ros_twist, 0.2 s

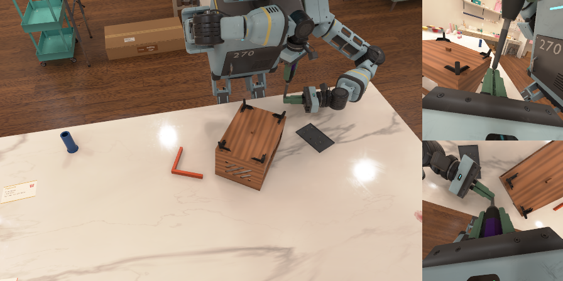R 363 54 323, 0 0 -100, 56 -83 0, 29. L 366 65 194, -26 -96 -7, -96 26 0, 3. Base. Camera 1256 -431 1082, -63 13 -76, 20 98 -1

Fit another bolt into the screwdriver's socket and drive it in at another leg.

right_twist: {linear: {x: 0.000, y: 0.000, z: -0.024}, angular: {x: 0.00, y: 0.00, z: 0.00}}
right_gripper: {position: 0.000}
left_twist: {linear: {x: 0.000, y: -0.002, z: 0.002}, angular: {x: 0.00, y: 0.00, z: 0.00}}
left_gripper: {position: 0.005}
cmd_vel: {linear: {x: 0.000, y: 0.000}, angular: {z: 0.00}}
